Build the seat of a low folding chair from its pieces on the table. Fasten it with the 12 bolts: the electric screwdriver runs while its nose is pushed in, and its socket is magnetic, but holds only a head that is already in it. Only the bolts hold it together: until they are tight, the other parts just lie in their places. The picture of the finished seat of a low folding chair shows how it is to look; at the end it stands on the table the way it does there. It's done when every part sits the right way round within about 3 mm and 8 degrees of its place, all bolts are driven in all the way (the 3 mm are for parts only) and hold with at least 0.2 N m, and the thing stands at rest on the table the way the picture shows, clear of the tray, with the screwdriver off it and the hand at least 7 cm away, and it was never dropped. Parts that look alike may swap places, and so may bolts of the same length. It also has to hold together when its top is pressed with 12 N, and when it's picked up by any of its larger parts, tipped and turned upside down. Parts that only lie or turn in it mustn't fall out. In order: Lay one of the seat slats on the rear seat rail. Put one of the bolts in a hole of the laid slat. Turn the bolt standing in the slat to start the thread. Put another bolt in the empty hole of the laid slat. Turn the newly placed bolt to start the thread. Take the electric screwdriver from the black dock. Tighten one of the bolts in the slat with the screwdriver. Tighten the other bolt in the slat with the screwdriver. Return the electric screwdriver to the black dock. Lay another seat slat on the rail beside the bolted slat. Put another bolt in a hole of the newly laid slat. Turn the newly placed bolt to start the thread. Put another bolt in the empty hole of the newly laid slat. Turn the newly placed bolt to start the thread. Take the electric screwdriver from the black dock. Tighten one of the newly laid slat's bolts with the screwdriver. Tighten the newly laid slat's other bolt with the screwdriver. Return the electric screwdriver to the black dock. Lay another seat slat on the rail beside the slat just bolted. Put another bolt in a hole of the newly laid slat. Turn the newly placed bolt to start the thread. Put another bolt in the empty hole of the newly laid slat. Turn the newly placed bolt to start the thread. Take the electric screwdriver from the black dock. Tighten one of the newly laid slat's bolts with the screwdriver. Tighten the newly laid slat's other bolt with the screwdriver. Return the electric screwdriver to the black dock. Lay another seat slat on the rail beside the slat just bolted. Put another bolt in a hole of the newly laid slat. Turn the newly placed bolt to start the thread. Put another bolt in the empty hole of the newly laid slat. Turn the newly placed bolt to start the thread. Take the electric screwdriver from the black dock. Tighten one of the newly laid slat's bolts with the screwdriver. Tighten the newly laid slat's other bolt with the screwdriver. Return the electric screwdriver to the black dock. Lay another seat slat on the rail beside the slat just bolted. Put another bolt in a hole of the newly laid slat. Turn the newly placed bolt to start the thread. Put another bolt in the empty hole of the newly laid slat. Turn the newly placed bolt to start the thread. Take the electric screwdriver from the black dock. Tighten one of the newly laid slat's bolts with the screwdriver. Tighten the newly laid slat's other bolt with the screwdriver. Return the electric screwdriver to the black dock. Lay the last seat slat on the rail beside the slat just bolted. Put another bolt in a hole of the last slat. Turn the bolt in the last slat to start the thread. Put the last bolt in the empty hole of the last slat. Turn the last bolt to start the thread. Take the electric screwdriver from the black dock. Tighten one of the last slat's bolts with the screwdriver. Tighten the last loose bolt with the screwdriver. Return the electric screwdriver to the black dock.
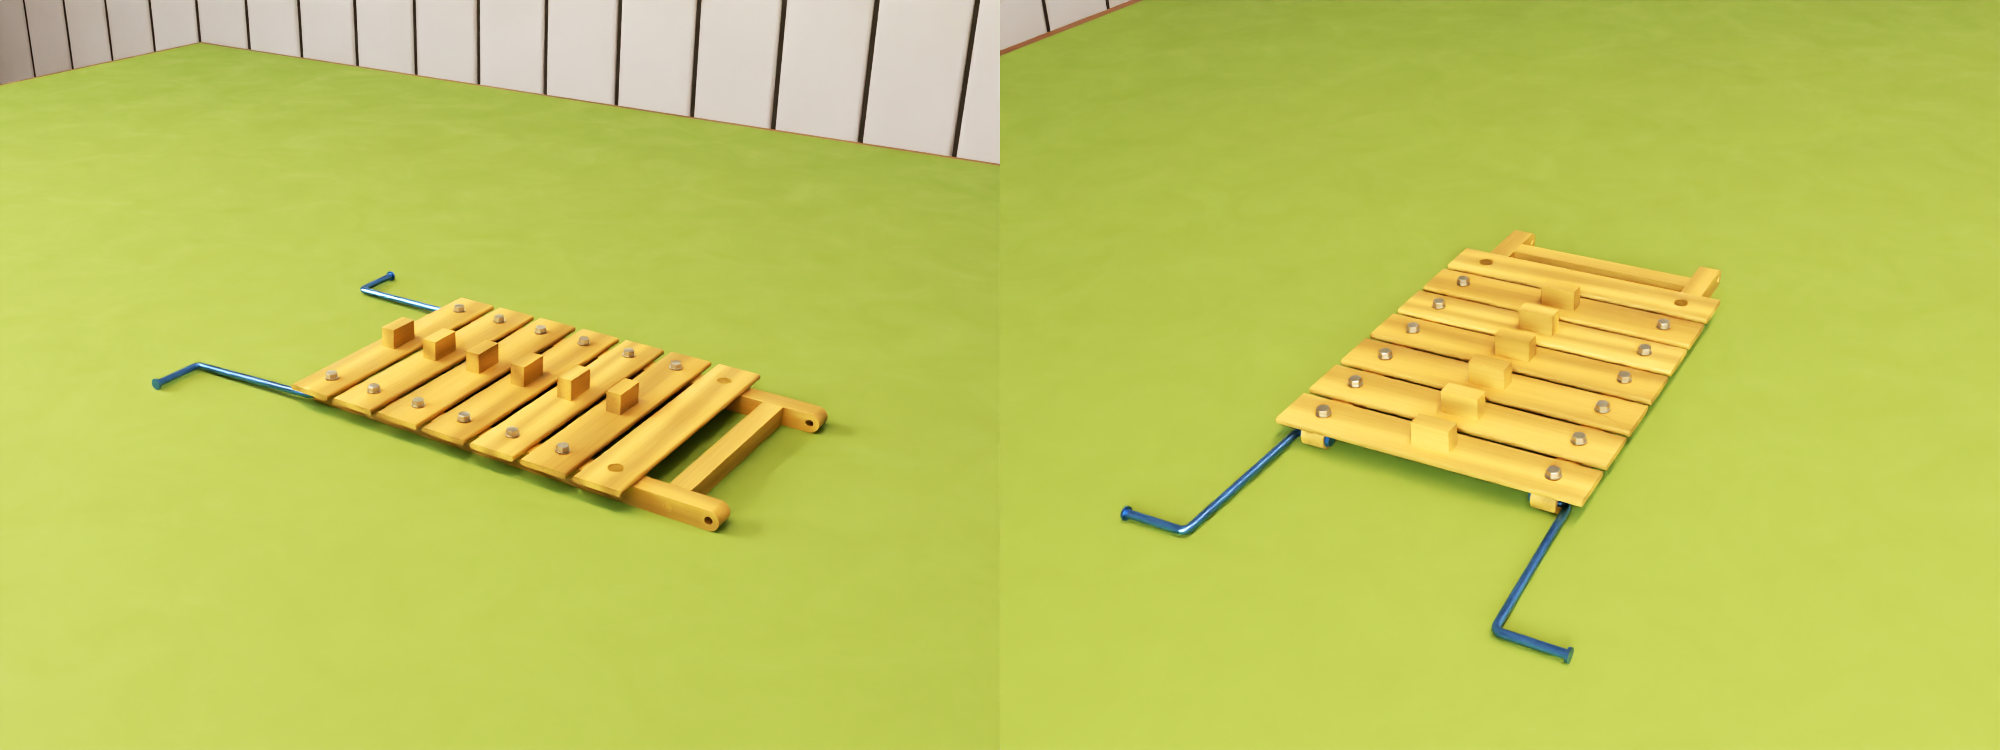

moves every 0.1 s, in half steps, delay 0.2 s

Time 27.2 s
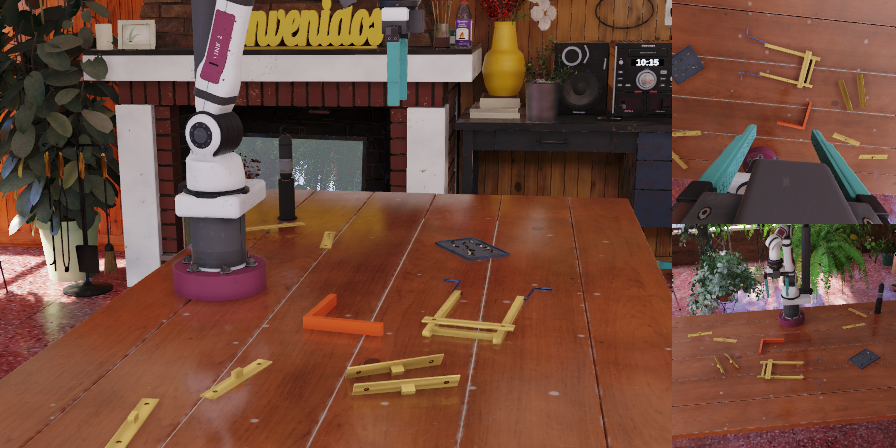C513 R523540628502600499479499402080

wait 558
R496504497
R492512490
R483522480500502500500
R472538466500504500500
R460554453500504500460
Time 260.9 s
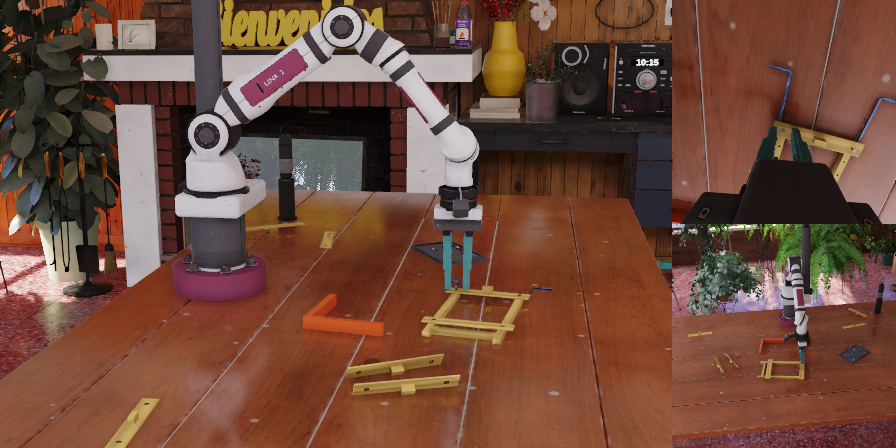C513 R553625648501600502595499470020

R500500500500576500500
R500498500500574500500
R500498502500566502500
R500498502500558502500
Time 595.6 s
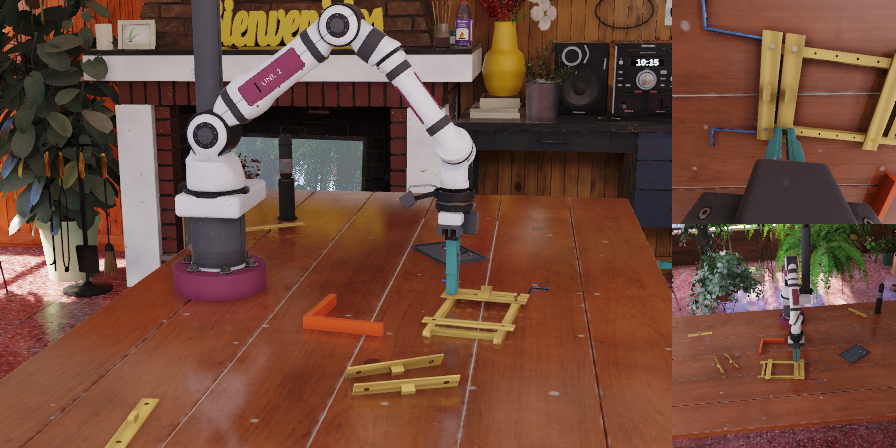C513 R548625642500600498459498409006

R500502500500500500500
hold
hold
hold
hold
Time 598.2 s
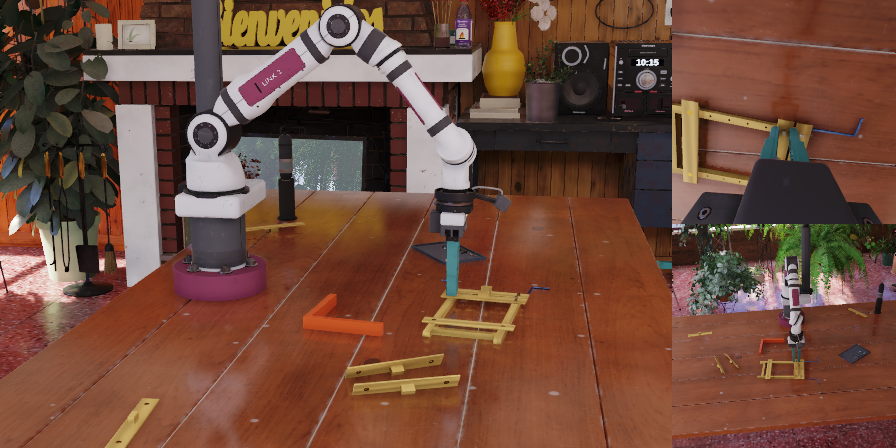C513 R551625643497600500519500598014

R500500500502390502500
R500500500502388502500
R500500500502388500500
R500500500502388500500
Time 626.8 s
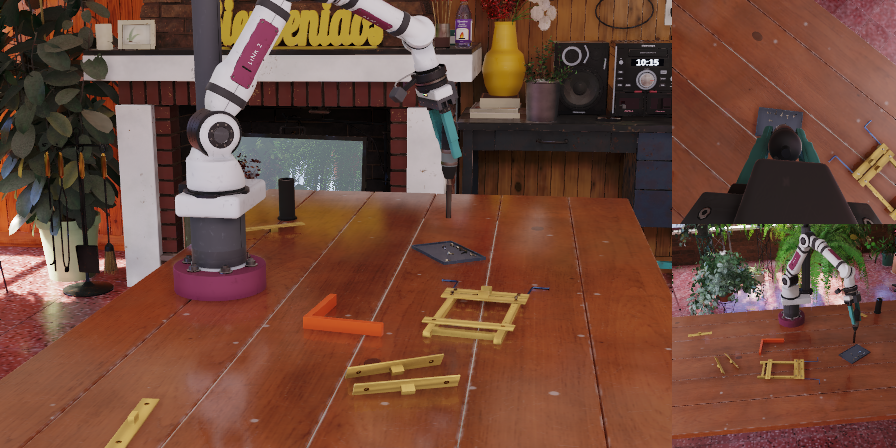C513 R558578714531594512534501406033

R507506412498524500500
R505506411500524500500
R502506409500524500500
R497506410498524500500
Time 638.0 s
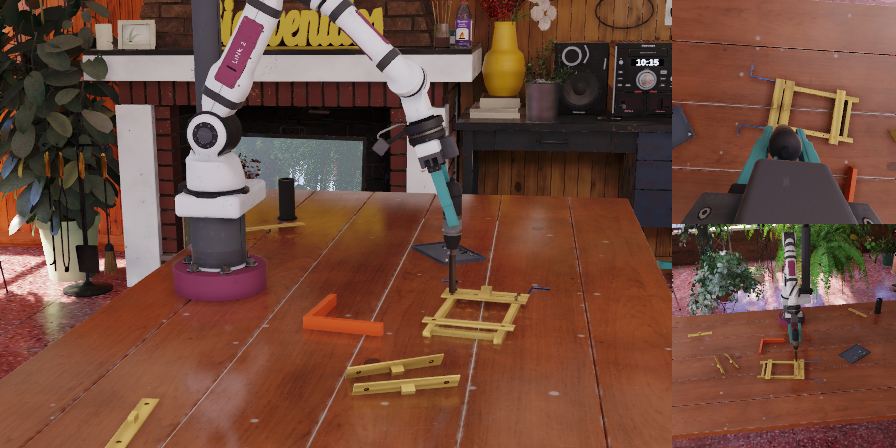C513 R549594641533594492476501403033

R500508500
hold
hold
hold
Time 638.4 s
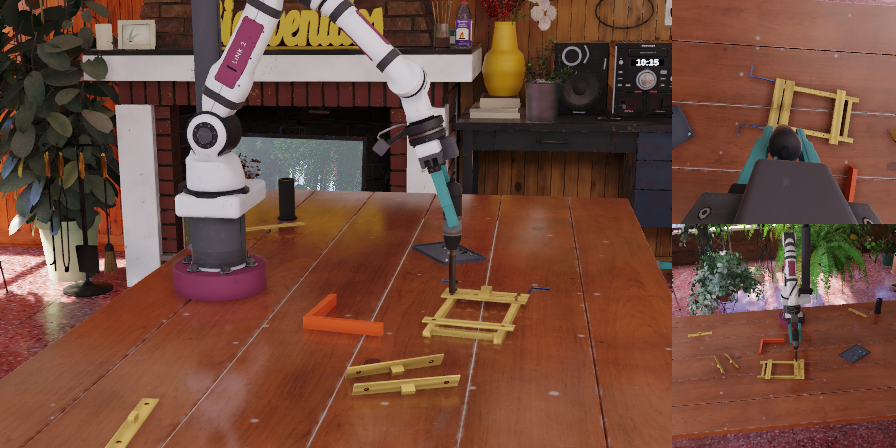C513 R549594641533594492476501403033

hold
hold
hold
hold
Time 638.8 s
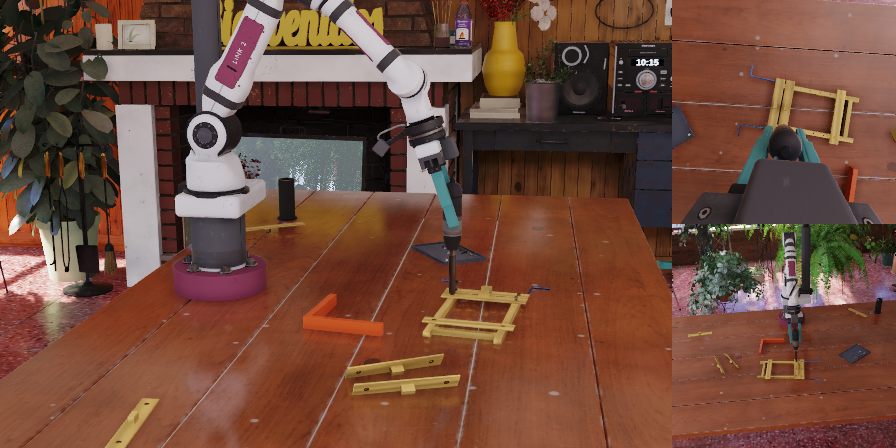C513 R549594641533594492476501403033

R498508500
hold
R500506500
hold
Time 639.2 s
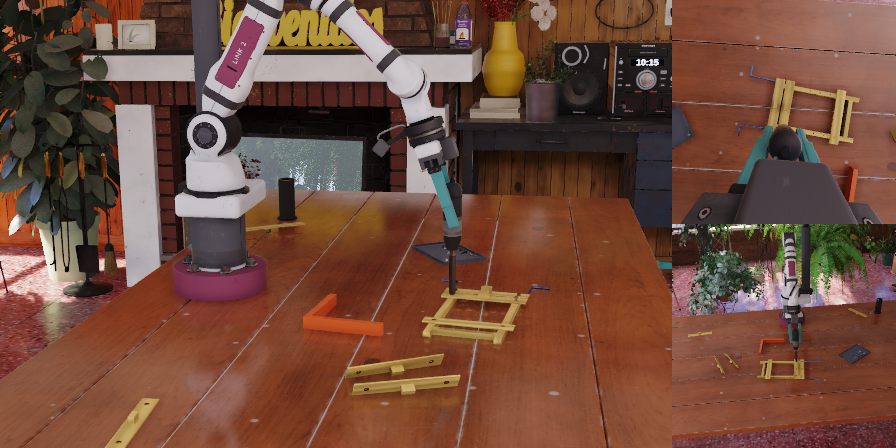C513 R549594641534594492476501403033

hold
hold
R498508500
hold
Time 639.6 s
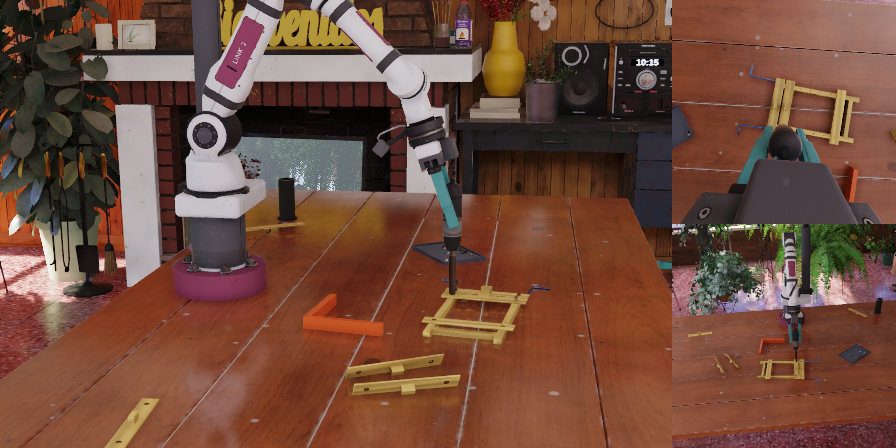C513 R549594641533594492476501403033

hold
R500506500
hold
hold
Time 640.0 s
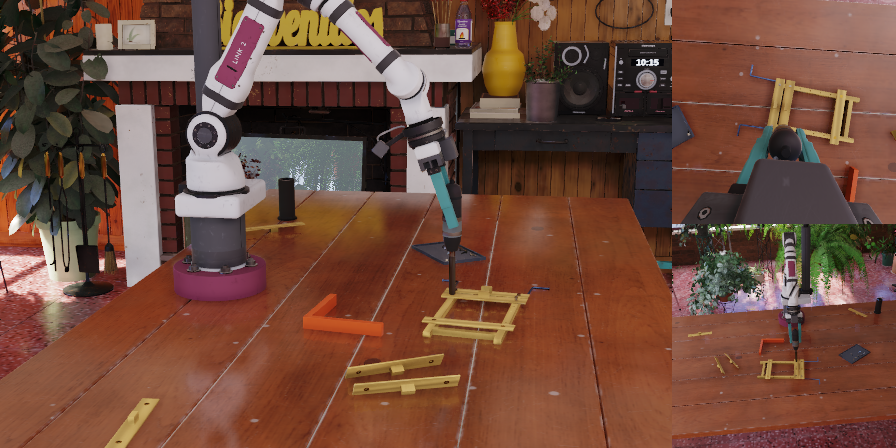C513 R549594641534594492476501403033

R500508500
hold
hold
hold
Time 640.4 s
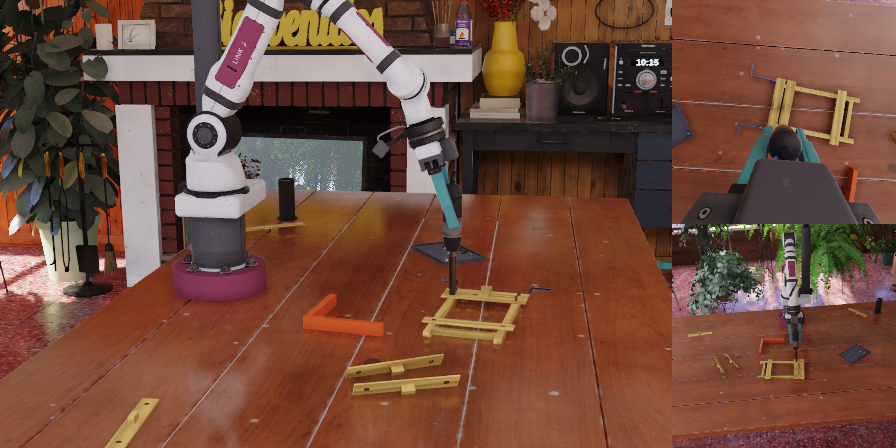C513 R549595641533594493477500403033

hold
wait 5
R500504500500502502500
R502500498501502504500
R504498499501500506500
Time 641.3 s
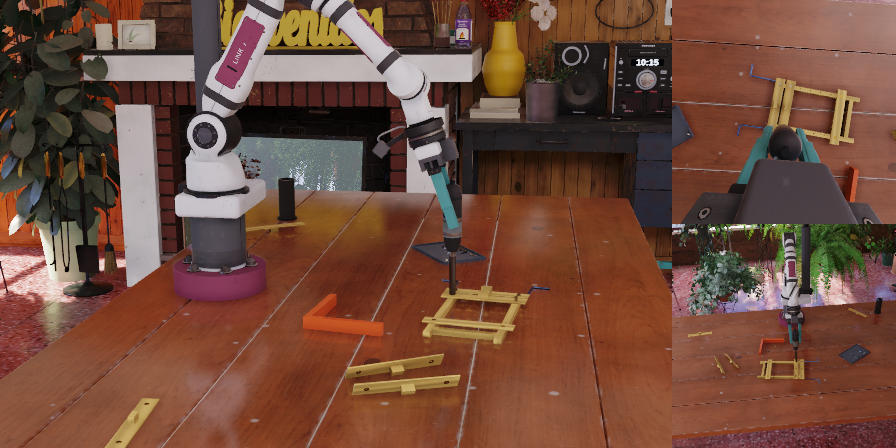C513 R549594641533594492476500403033

R508500491507500507500
R513502484512500511500
R516502481514500511500
R516502481514500511500
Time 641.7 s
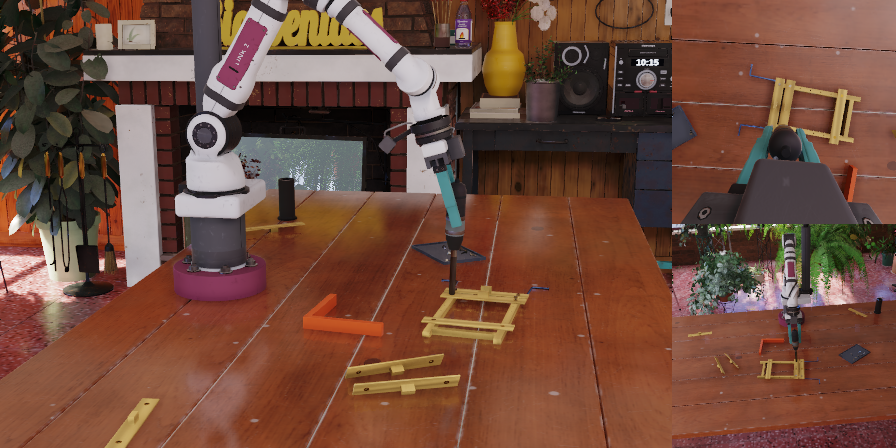C513 R551594640526596498476505403033

R516502481514500511500
R514504478514500511500
R514506478514500511500
R516508481514502511500
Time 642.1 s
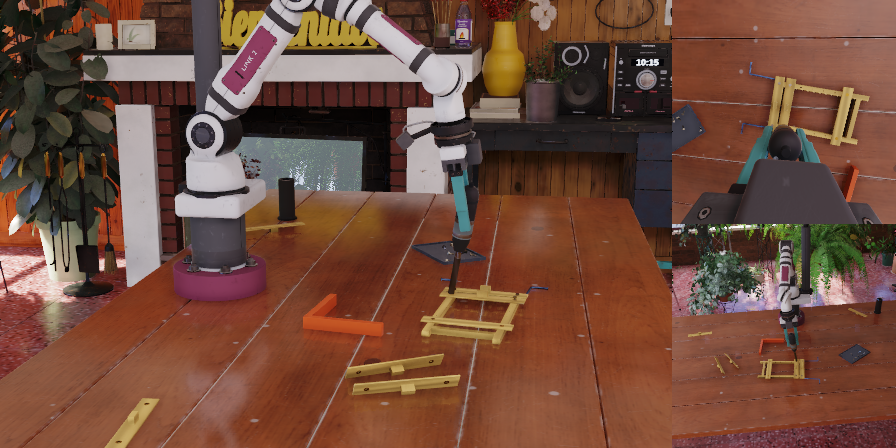C513 R554594636517598510475514404033

R516508481514502511500
R516508481514500511500
R514508482513500509500
R511506488509500506500
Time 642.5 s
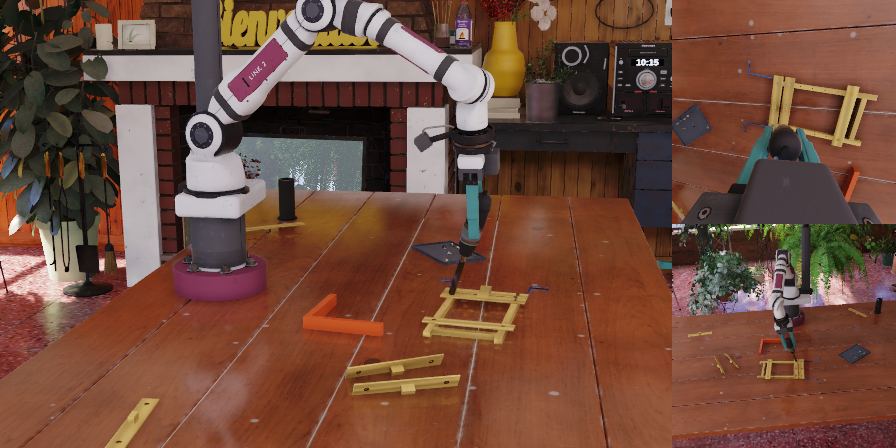C513 R557596632507597522473523406033

R507500493505502503500
R505496495
R505488495
R505482495
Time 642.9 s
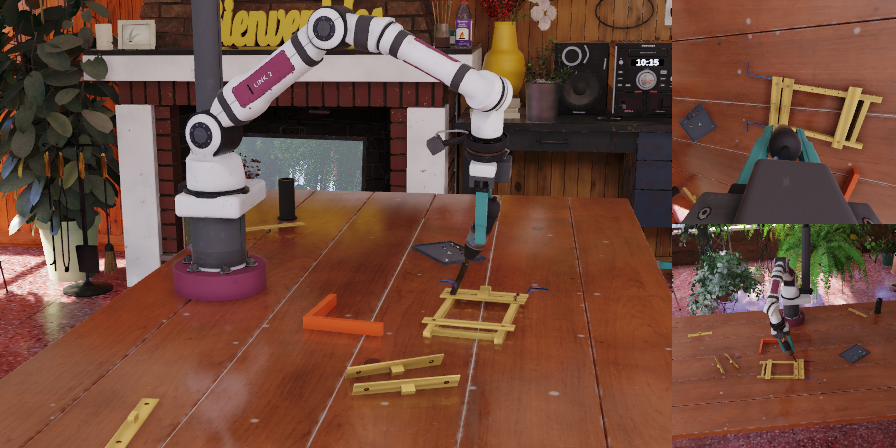C513 R559597630504596526472526408033

R505478497498500500500
R509476498496500497500
R516476501491500492500
R526478503486500489500
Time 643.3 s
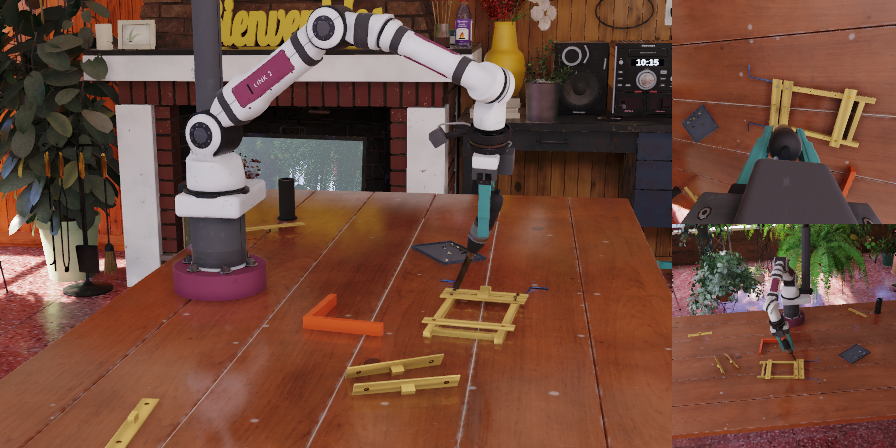C513 R560592629505597525472525407033

R533484507479502484500
R539486510475502481500
R540488512474502478500
R542488512474502478500
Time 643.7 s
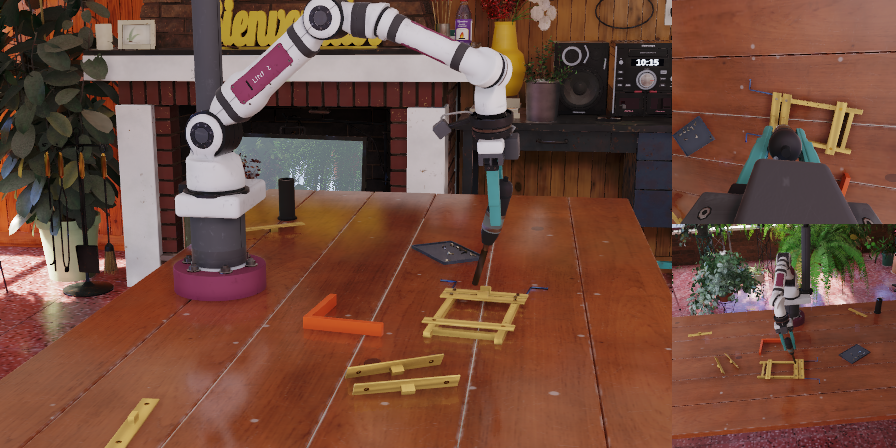C513 R567589630516598510473514405033

R537492511477502481500
R527496507483500484500
R518504503488500489500
R508508502
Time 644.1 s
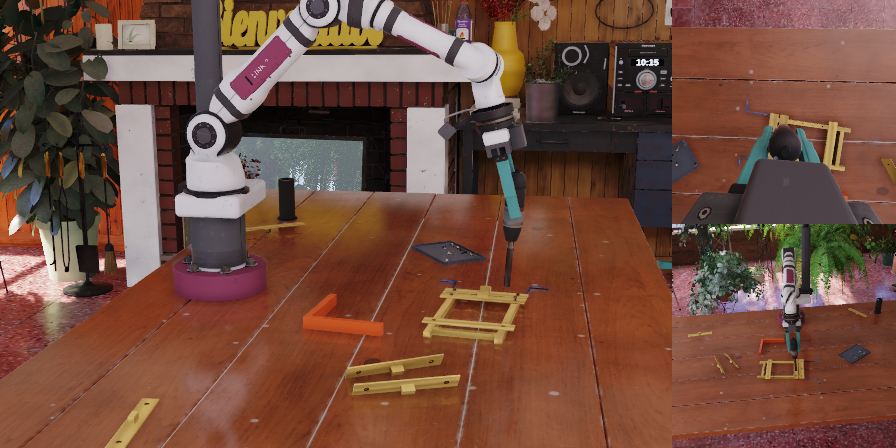C513 R575588632529595493473502404033

R502508500498500500500
R500506500
hold
hold
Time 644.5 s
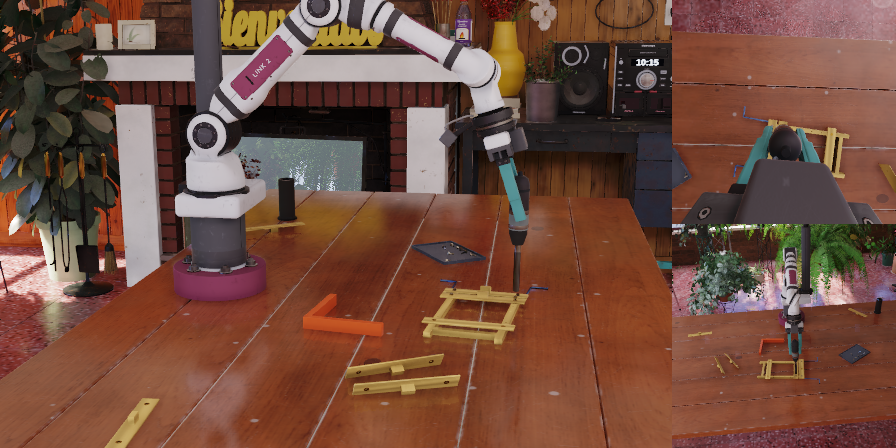C513 R576590632531595491473499404033

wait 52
R500500500
R500502500
R500506500
R500506500
R500504500
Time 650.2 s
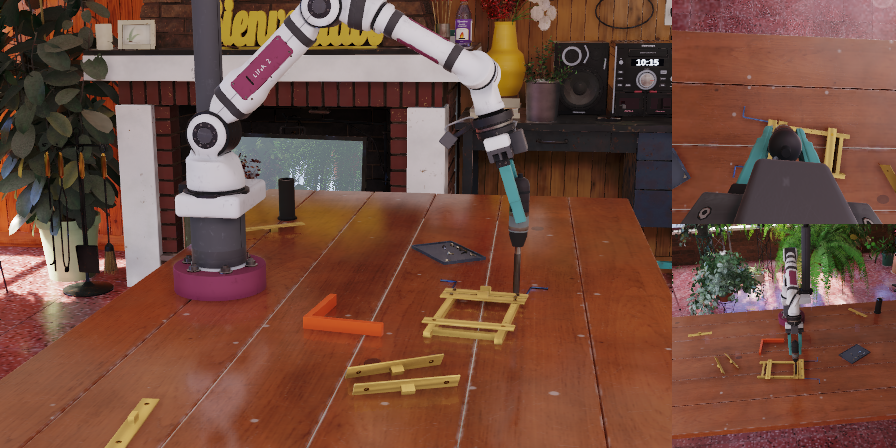C513 R576591632531595491473499404033

R498504500
R498504500
R500504500
R500506500
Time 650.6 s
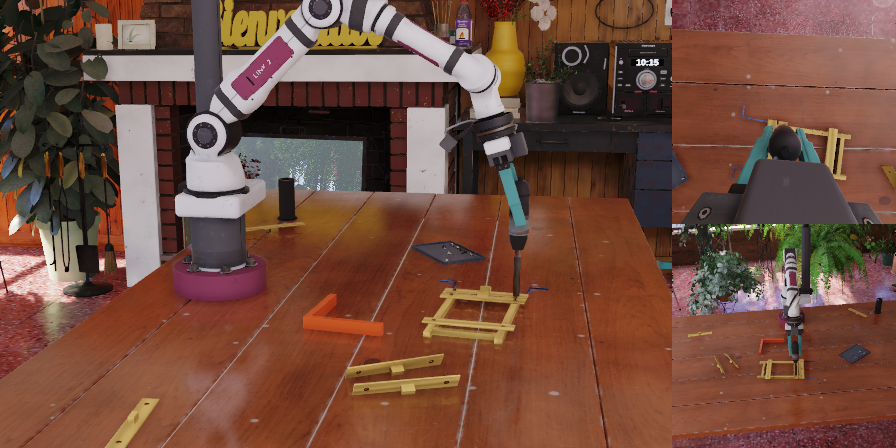C513 R576592632531595491473499404033

R500508500
hold
R500506500
R500508500
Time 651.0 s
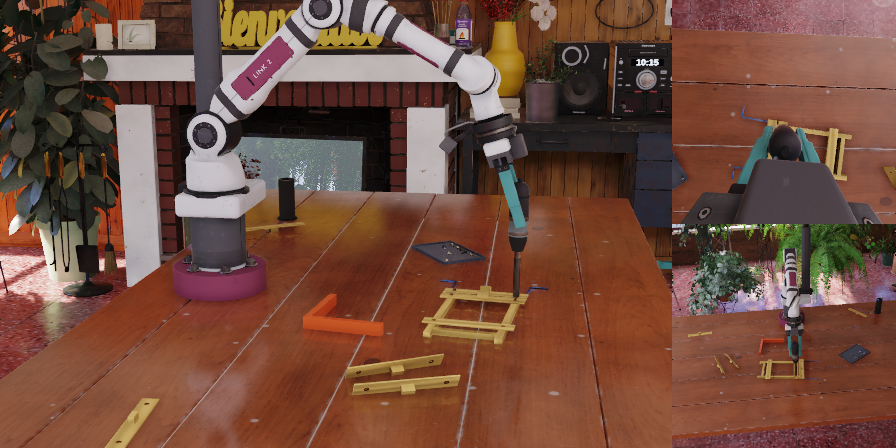C513 R576593632531595491473500404033

hold
hold
R500508500
R500510500
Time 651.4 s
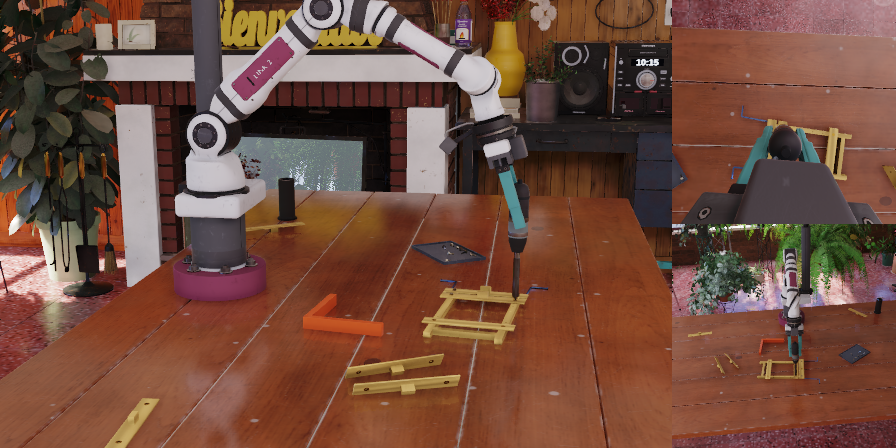C513 R576593632531595491473499404033

R500506500
hold
R500508500
hold
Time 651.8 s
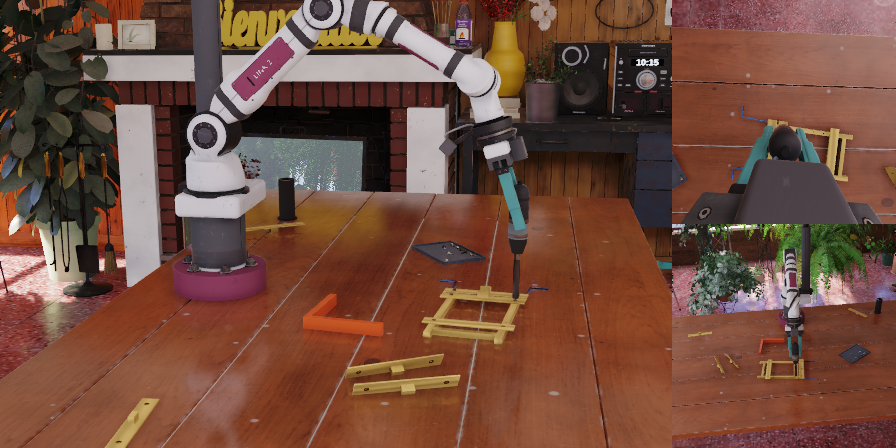C513 R576594632531595491473500404033

hold
R500508500
hold
hold
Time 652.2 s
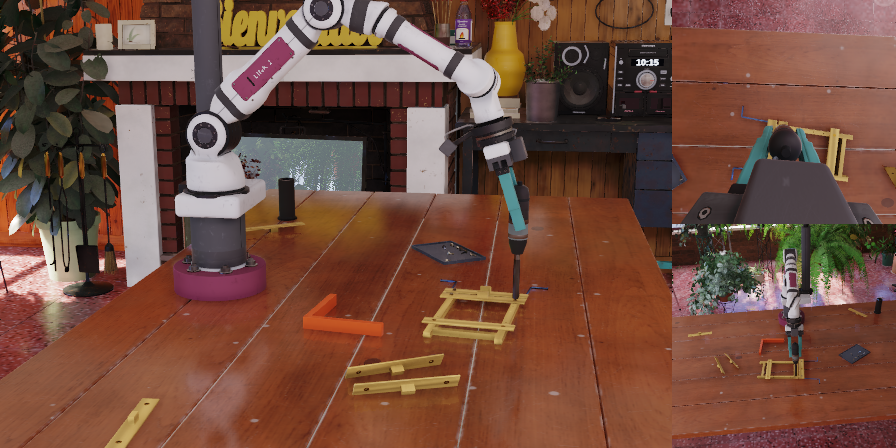C513 R576594633531595491473500404033

R500508500
hold
hold
hold
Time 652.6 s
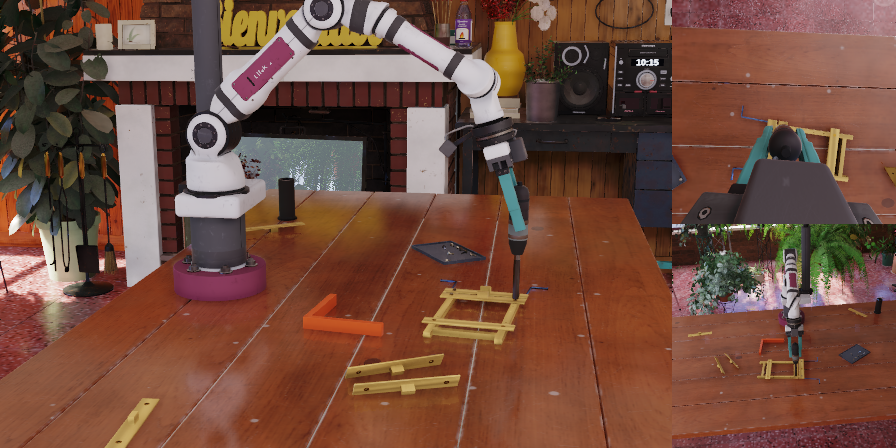C513 R576594633531595491473500404033

R500508498
hold
R500508500
R500508500
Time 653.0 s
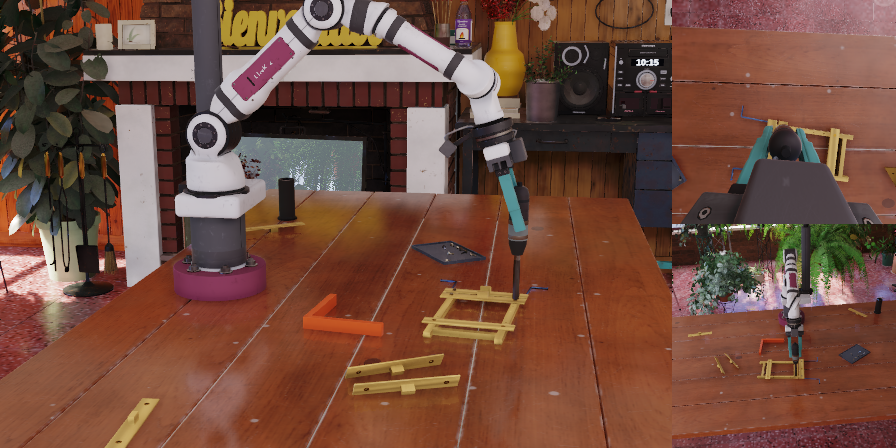C513 R576594632531595491473500404033

hold
hold
R500508500
hold
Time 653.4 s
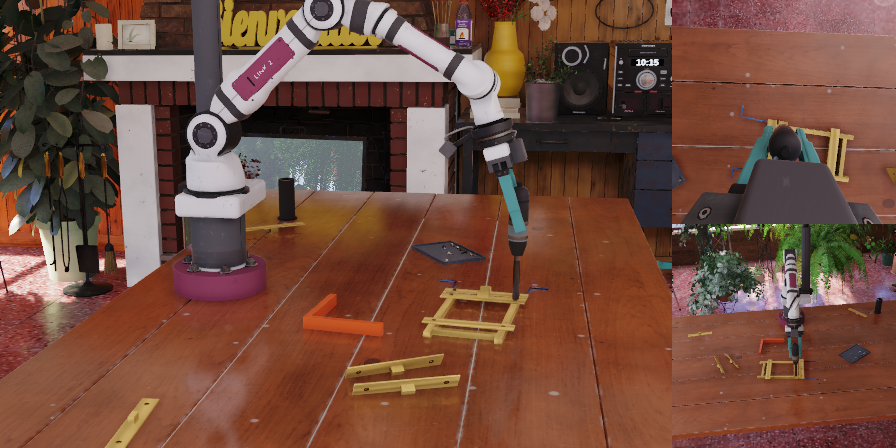C513 R576594632531595491473500404033

R500508500
hold
hold
R500508500
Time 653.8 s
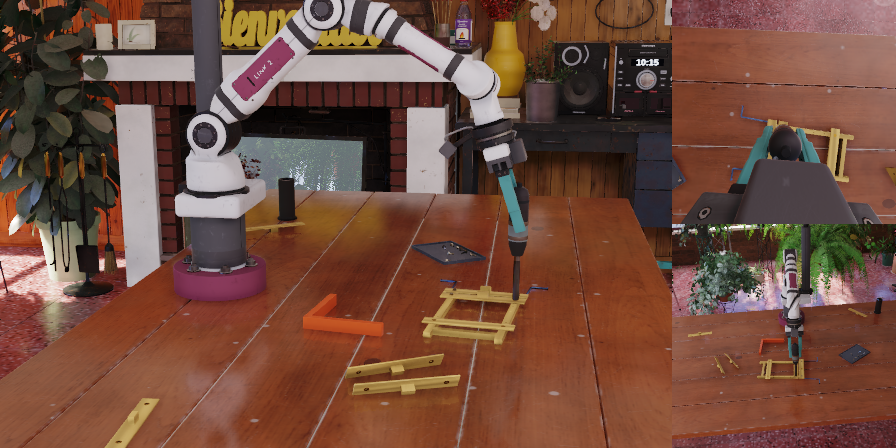C513 R576595633531595491473500404033

hold
hold
R500508498
hold
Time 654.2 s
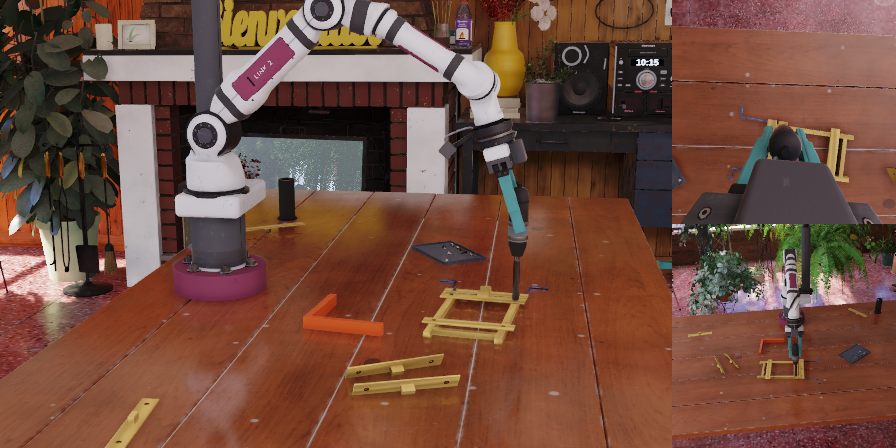C513 R576595633531595491473500404033

hold
R500510500
hold
R500508500
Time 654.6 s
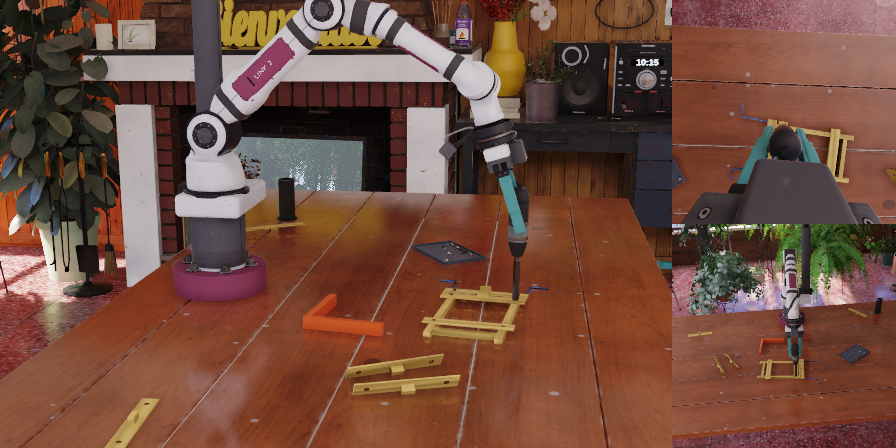C513 R576595632531595491473500404033

hold
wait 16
R500504500498500500500
R498500498500500498500
R499498496503500496500
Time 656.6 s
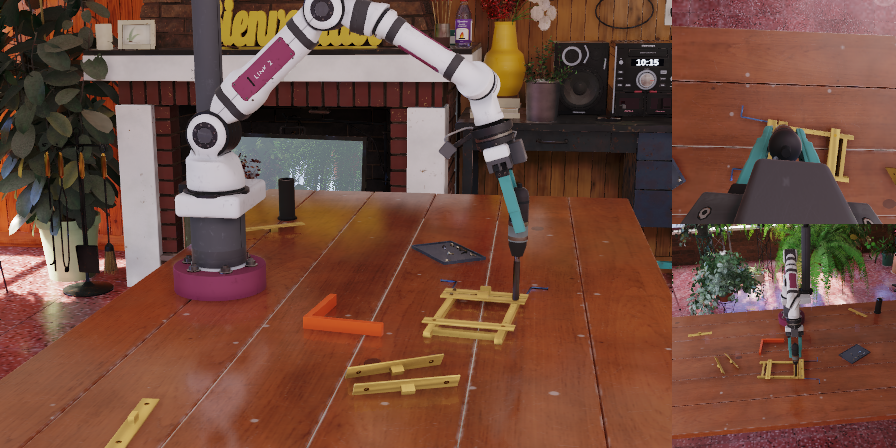C513 R576595633531595491473499404033

R496498489505500493500
R491502484510500490500
R488504477514500489500
R487504475516502491500
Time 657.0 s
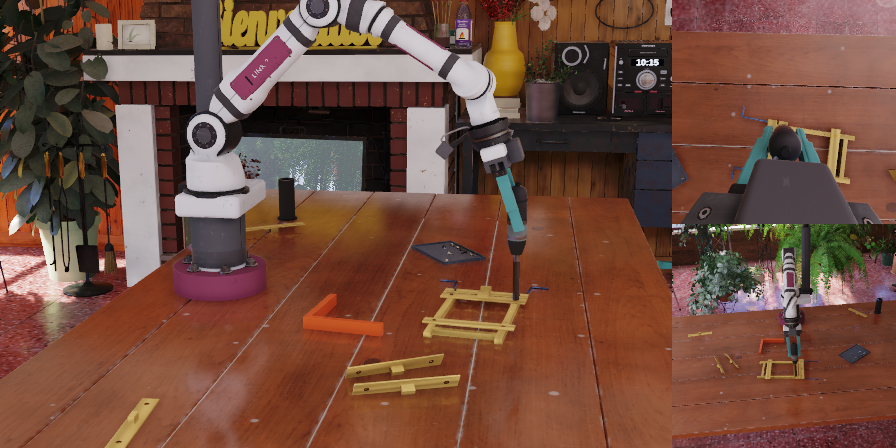C513 R575594631535594495474505404033

R485506475516502493500
R482506476514500493500
R482508478512500492500
R484510478513500494500
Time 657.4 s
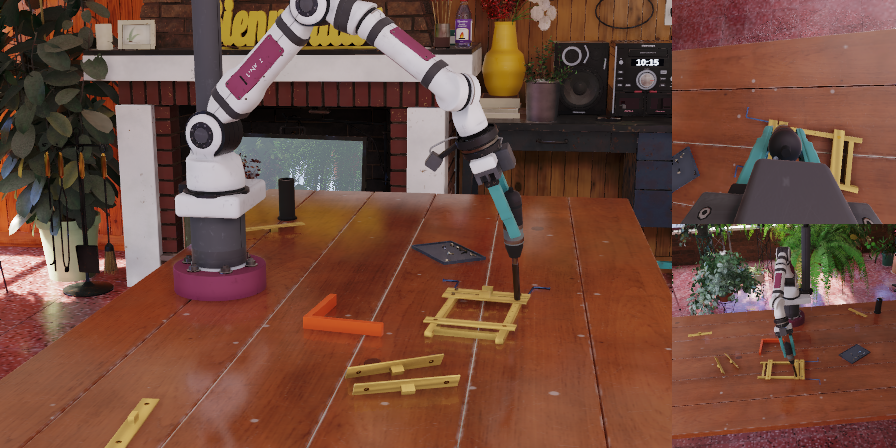C513 R572595626545589510475523406033

R484510478515500495500
R483512480513502494500
R485512483511500494500
R491508486507500497500
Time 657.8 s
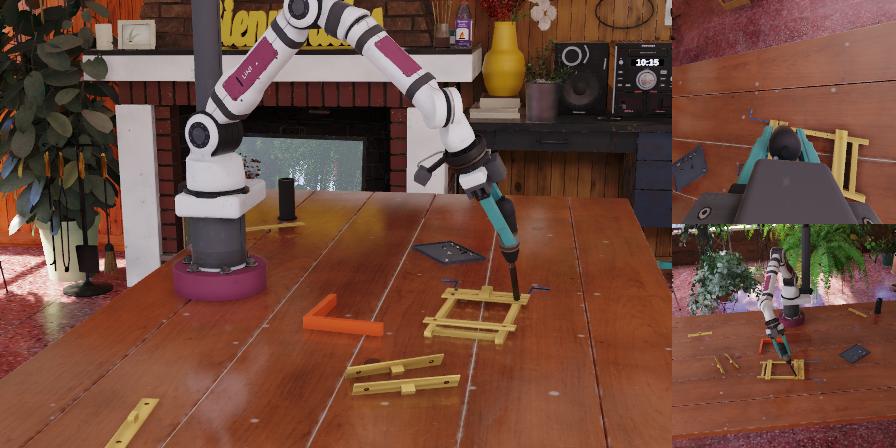C513 R570596622551584520477536409033

R494504491502500500500
R495498495
R497490495
R497482495
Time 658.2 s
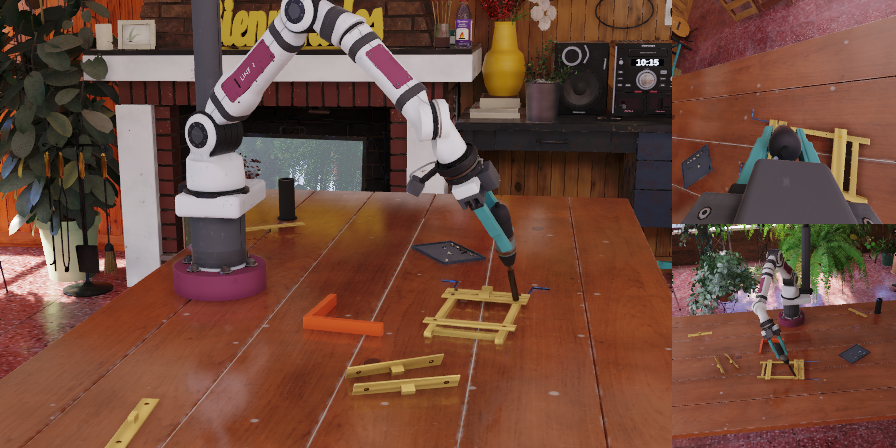C513 R568597620554580525478542412033

R497480495
R497484495
R499490496
hold
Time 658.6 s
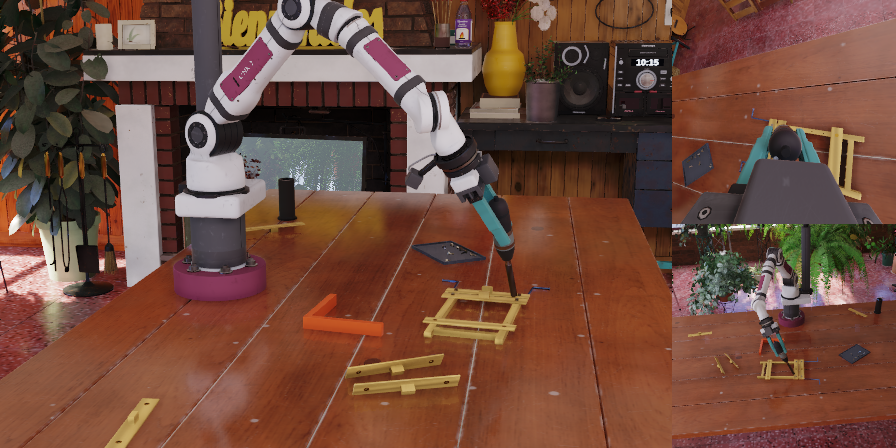C513 R567594619553581524478541411033

hold
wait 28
R500498502
R500498510500498500500
R504496523500496500500
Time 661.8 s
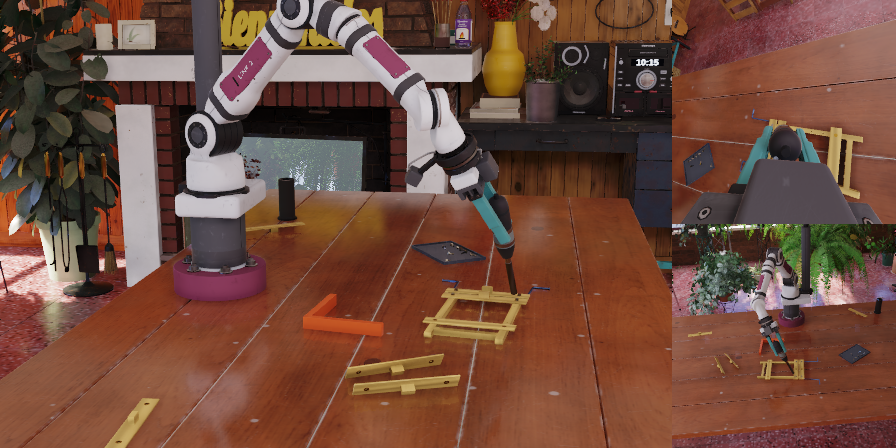C513 R567593619553581524478541411033

R504492542500494502500
R505488558500490502500
R508486575500488502500
R510486585498486502500
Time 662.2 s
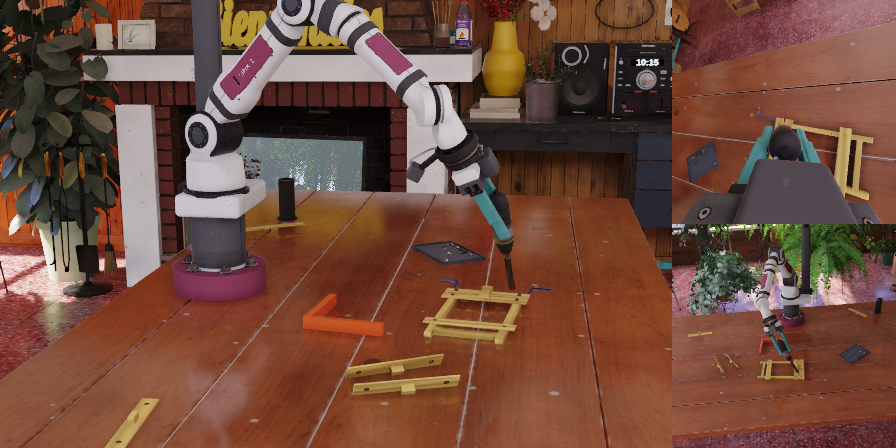C513 R568592627551582526482540410033

R507488587497484504500
R505486587497482504500
R505488587498482502500
R505488589498482502500
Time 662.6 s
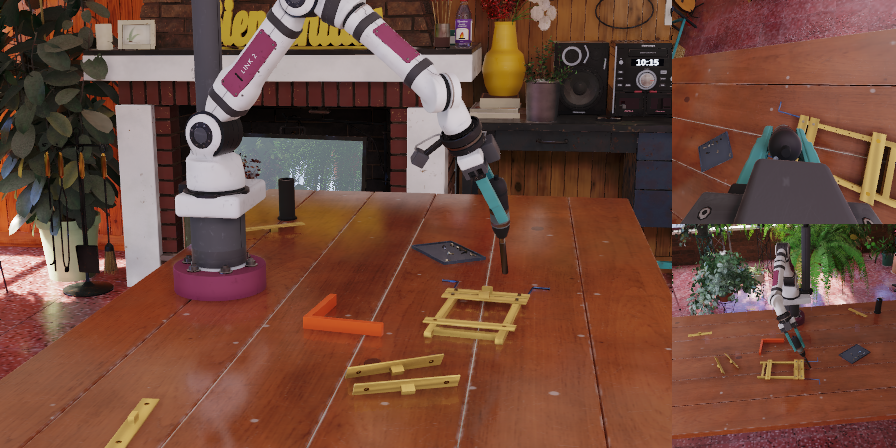C513 R570590643547584529489537408033

R503488590498482502500
R499488589498482502500
R492488590497480504500
R488488589495480503500
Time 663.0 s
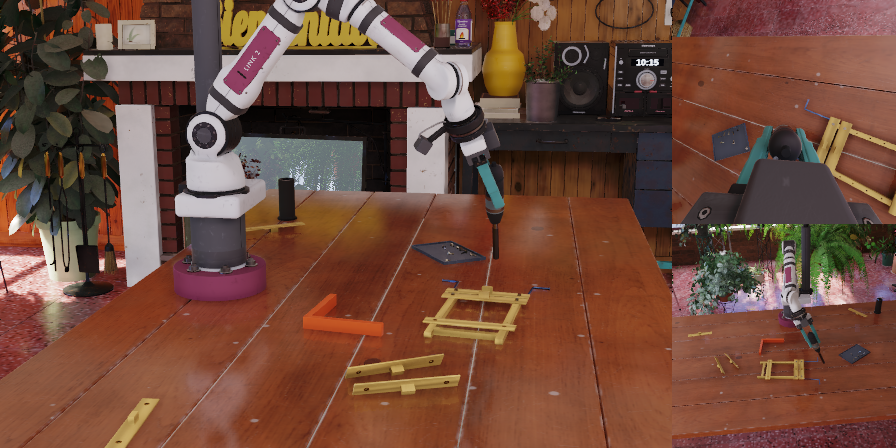C513 R570587664541585532502534406033

R487488587496480501500
R485488585498480502500
R483488586498480502500
R483488586496478501500
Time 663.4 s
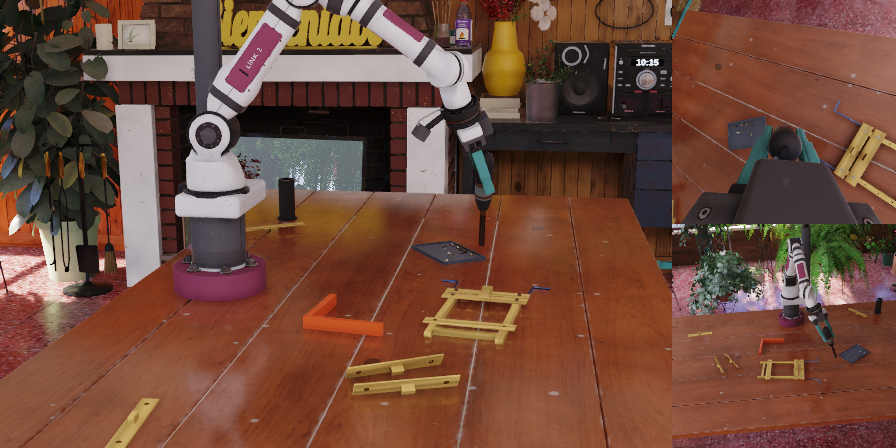C513 R568585683535587534515531406033

R479488586496478501500
R477488585496480501500
R475486585496480499500
R471486584496478499500
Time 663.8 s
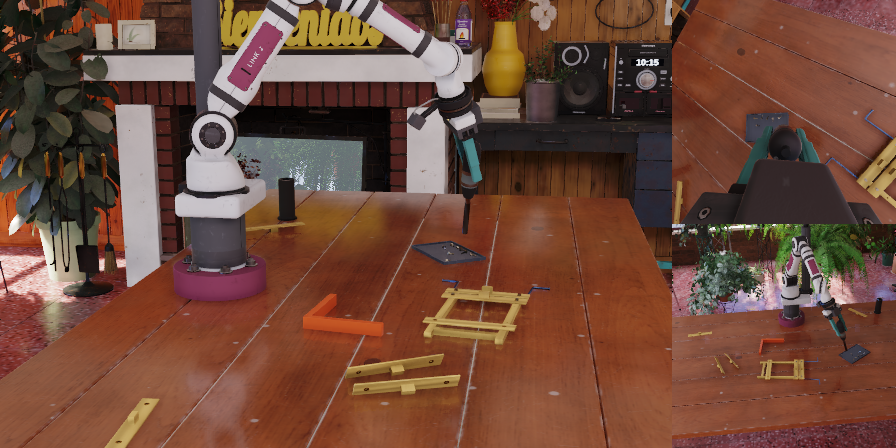C513 R564583701529589535529527408033

R469486584496478499500
R467488583496478499500
R466490581496478499500
R464490577496478499500
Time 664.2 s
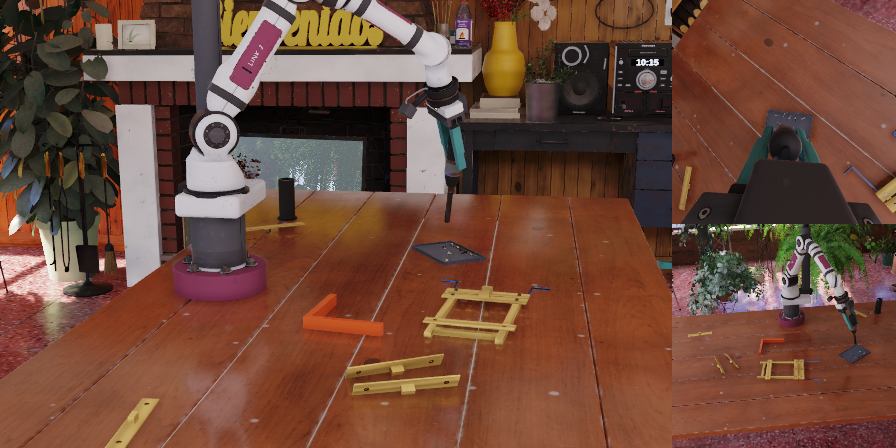C513 R557581719524590536544523413033

R461490576496478499500
R456490577496480499500
R456490577496480499500
R456490579496478497500
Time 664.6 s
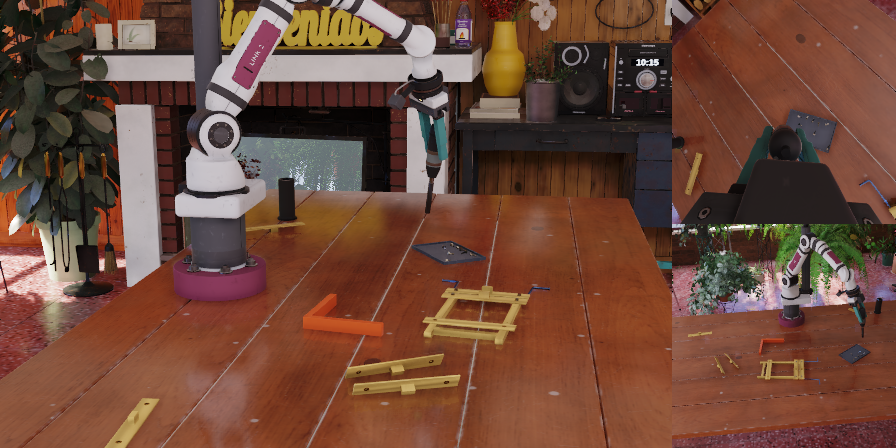C513 R549579735519592535557519420033

R454492579496478497500
R452490576496480497500
R449488572496480497500
R446486569498478498500
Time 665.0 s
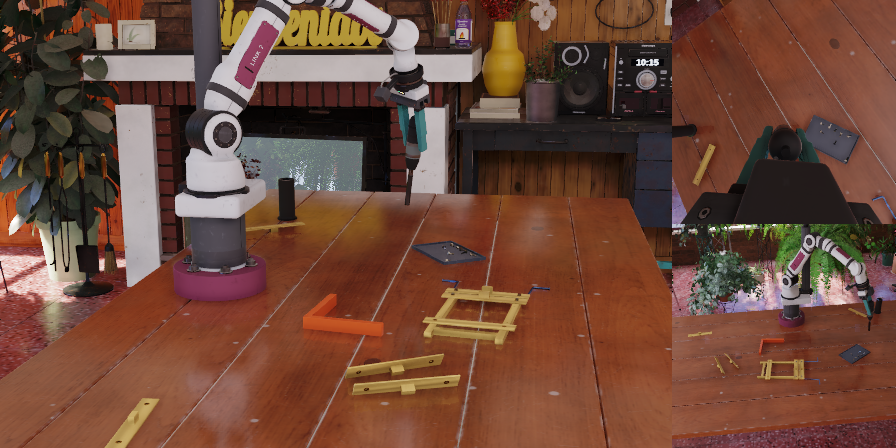C513 R539577752515593534569515429033

R444488566498478498500
R442490566496480497500
R440492566496480497500
R438490565498480498500
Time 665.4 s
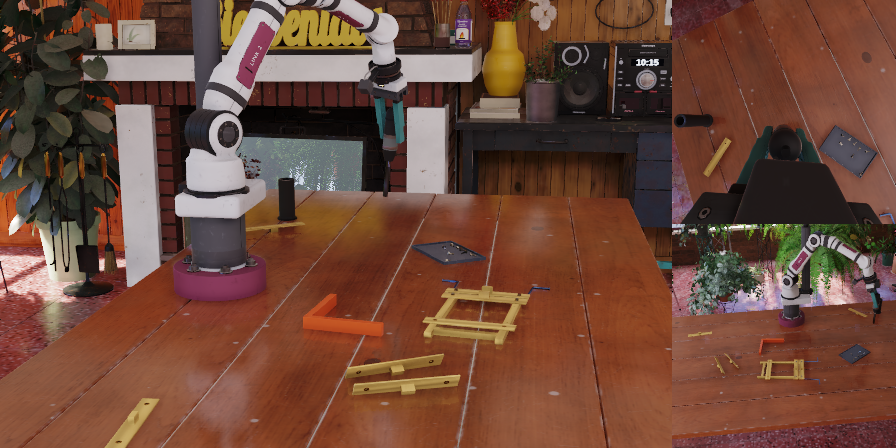C513 R528575766512593533579511440033

R439488563498480498500
R439488561499480496500
R435488561499482496500
R433486558499482496500
